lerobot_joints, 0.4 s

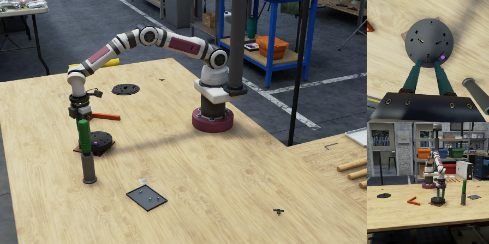R joints -1 60 60 -20 72 -37, 530 11 815, -1 -1 -100, -32 95 0, 35. Camera 764 1471 1605, -35 -82 -45, -92 40 -1
{"j1.pos": -1.3, "j2.pos": 60.3, "j3.pos": 59.7, "j4.pos": -19.9, "j5.pos": 71.5, "j6.pos": -36.9, "grip.pos": 44}

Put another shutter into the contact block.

{"j1.pos": -1.2, "j2.pos": 59.2, "j3.pos": 59.2, "j4.pos": -20.6, "j5.pos": 73.7, "j6.pos": -37.7, "grip.pos": 44}
